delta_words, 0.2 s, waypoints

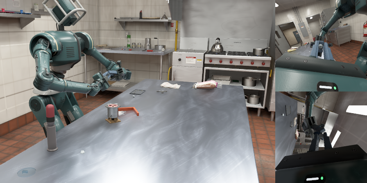R -191 315 1739, 30 -25 92, -53 -84 -6, 17. L -185 306 1761, -54 -20 -82, -78 49 39, 17. Base. Camera 553, 0 24 97, 100 -1 0

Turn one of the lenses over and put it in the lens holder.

R right 0 tipaway 0 close 4 L open 12
